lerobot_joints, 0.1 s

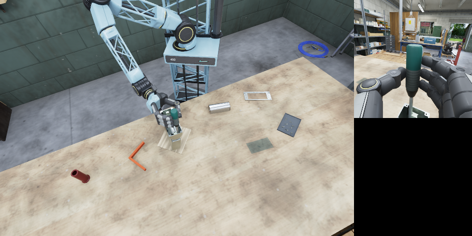R joints 62 54 52 131 99 49 -90, 680 74 311, 61 79 -1, 79 -61 1, 25, tips 0 -25 176, 30 24 178, 0 24 178, -30 23 178. Torso joints 506. Base. Camera 1110 251 970, -53 -20 -82, -21 97 -10
{"j1.pos": 62.2, "j2.pos": 53.8, "j3.pos": 52.2, "j4.pos": 130.8, "j5.pos": 99.1, "j6.pos": 48.9, "j7.pos": -89.6, "grip.pos": 16, "thumb_x.pos": 0.0, "thumb_y.pos": -24.8, "thumb_z.pos": 175.5, "index_x.pos": 30.3, "index_y.pos": 24.0, "index_z.pos": 177.7, "middle_x.pos": 0.0, "middle_y.pos": 23.6, "middle_z.pos": 178.1, "ring_x.pos": -30.3, "ring_y.pos": 23.5, "ring_z.pos": 178.2, "t1.pos": 506.3, "forward.pos": 0.0, "left.pos": 0.0, "turn_left.pos": 0.0}

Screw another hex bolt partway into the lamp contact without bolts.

{"j1.pos": 62.2, "j2.pos": 54.0, "j3.pos": 52.0, "j4.pos": 130.8, "j5.pos": 99.2, "j6.pos": 48.7, "j7.pos": -89.7, "grip.pos": 7, "thumb_x.pos": 0.0, "thumb_y.pos": 0.0, "thumb_z.pos": 164.7, "index_x.pos": 30.3, "index_y.pos": 10.0, "index_z.pos": 172.7, "middle_x.pos": 0.0, "middle_y.pos": 8.3, "middle_z.pos": 172.6, "ring_x.pos": -30.3, "ring_y.pos": 8.2, "ring_z.pos": 172.9, "t1.pos": 506.0, "forward.pos": 0.0, "left.pos": 0.0, "turn_left.pos": 0.0}
